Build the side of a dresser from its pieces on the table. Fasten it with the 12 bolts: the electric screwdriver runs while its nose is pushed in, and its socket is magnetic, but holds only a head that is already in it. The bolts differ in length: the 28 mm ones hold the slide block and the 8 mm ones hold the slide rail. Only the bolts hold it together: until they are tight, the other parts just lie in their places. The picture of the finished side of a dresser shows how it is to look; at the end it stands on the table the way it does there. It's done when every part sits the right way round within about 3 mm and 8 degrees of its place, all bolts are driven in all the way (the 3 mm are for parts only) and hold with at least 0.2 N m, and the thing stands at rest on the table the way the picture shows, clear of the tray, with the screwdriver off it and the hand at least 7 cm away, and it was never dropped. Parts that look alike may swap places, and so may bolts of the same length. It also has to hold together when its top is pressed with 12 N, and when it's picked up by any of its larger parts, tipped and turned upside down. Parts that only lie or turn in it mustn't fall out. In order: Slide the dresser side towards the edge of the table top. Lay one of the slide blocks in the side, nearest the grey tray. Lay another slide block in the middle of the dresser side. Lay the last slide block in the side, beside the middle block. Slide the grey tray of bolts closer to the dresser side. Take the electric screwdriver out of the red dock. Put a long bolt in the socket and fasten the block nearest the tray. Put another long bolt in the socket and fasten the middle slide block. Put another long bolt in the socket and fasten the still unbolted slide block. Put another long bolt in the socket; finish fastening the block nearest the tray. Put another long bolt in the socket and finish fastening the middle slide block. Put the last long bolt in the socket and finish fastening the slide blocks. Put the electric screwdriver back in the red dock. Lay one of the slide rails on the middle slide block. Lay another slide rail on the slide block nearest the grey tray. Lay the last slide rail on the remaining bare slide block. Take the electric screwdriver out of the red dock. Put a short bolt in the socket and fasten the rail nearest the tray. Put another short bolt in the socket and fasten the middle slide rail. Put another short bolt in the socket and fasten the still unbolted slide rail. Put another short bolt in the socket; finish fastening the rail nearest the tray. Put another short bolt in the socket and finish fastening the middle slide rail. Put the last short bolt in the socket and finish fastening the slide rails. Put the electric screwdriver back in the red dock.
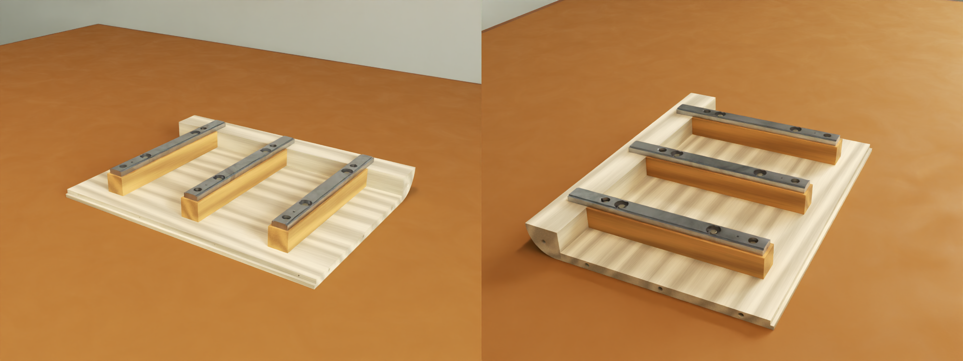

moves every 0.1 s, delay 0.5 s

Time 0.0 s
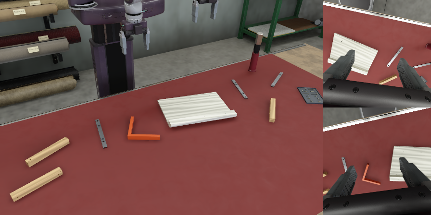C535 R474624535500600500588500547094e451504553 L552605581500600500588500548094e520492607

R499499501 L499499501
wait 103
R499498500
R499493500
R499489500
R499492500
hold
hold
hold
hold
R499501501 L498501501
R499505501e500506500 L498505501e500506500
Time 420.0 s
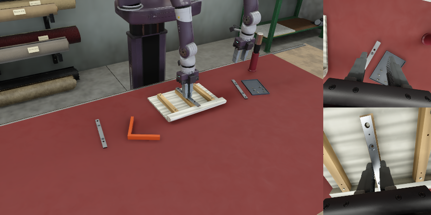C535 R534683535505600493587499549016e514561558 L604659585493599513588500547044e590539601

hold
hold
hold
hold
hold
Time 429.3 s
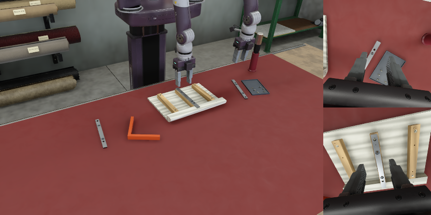C535 R529669542502600496588500548052e510547563 L604659585493599513588500547044e589539601

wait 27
R493499497500500500508
R482499490500501499500
R471500482499502499500
R464501477498502499500
R460501474498502499500
R459499473498502500500
R458499473498502500500
R456501473497502500500
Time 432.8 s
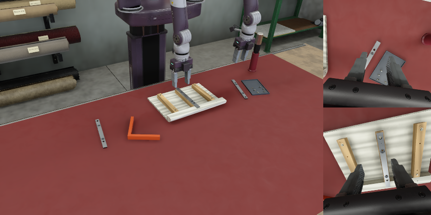C535 R523669538503600495588500547060e506547559 L604659585493599513588500547044e589539601

R455502473497503500500
R455501475498503499500
R454500476498502499500
R453500476497502500500
R454501475497502500500
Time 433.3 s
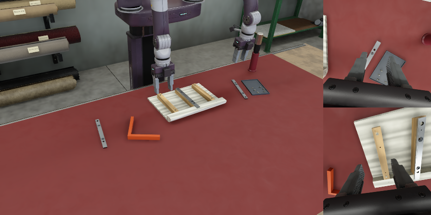C535 R501670523504600491590500544060e489547550 L604659585493599513588500547044e589539601

R455502475498502499500
R456503476498502499500
R457502476497503500500
R458501476497503500500
R457501475498502500500
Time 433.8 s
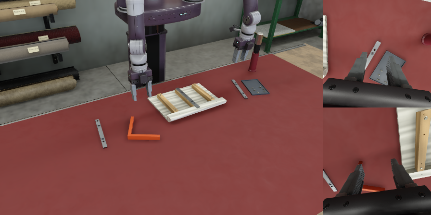C535 R476671510506599487591500540060e470550545 L603659585493599513588500547044e589539601

R458502475498502500500
R463502477498502500500
R470501481498502500500
R477499486498501500500
R485499492498501500500
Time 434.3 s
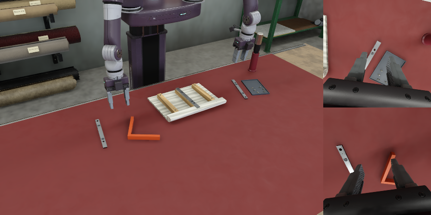C535 R451673495507598484593499536060e453557542 L603659585493599513588500547044e589539601

R493498497
hold
hold
R501499501
hold
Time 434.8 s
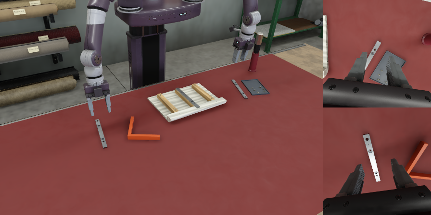C535 R438673487508598481594499534060e444563541 L603659585493599513588500547044e589539601

hold
hold
hold
hold
hold
hold
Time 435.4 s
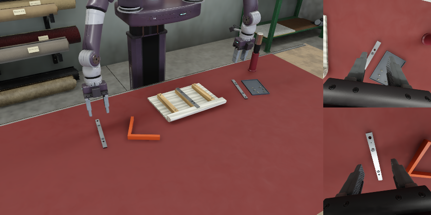C535 R438673486508598481594499534060e444563541 L603659585493599513588500547044e589539601

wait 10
R500503498500500500480
R501511490
R502519481
R504525476
R504526478
R503521487
R501514495
hold
R500500501
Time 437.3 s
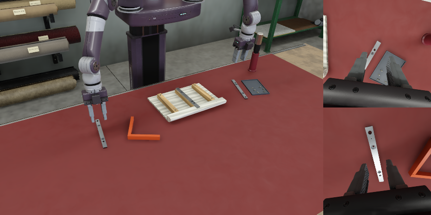C535 R438681479508598481594499534040e445576538 L603659585493599513588500547044e589539601

hold
hold
hold
hold
hold
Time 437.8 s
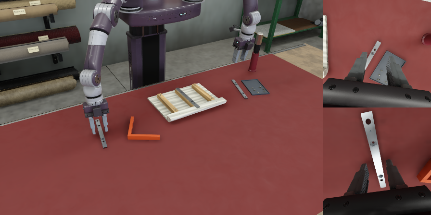C535 R439688475508598481594499534040e446586538 L603659585493599513588500547044e589539601

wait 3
R501500502
R502501503499499501500
R502502504
R501503504
R501504503
R501503501
R500502501
R500501501
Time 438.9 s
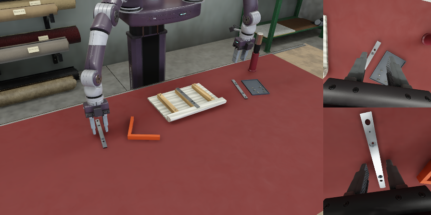C535 R439689476507598480594500535040e446586538 L603659585493599513588500547044e589539601

R500500501
R500499501
hold
hold
hold
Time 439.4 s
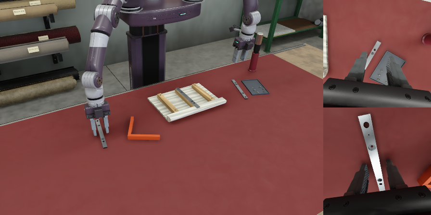C535 R439691476507598480594500535040e446588538 L603659585493599513588500547044e589539601

hold
hold
R500498501
hold
R500498501500500500460
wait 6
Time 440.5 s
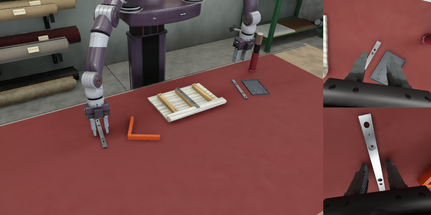C535 R439691476507598480594500535016e446588538 L603659585493599513588500547044e589539601

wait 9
R501491502
R500478503
R508471508
R524472516500499500500
R537479522
R544488526501498500500
R547496528
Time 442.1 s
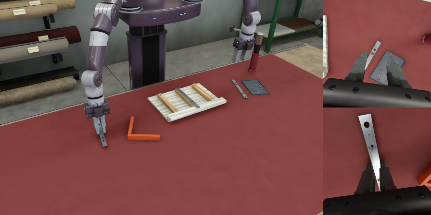C535 R439687476507598480594501535016e446583538 L603659585493599513588500547044e589539601

R548499529501498499500
R548499530501498499500
R546499530501498499500
R545499529500498500500
R544498528500498500500
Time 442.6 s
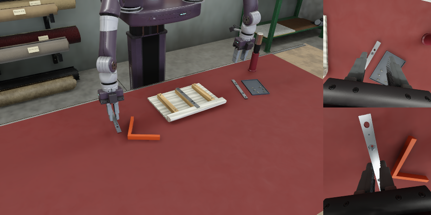C535 R458679487507598480593501537016e457566539 L603659585493599513588500547044e589539601

R543497528501498499500
R543498529501498499500
R543498530
R543496529500498499500
R544497529
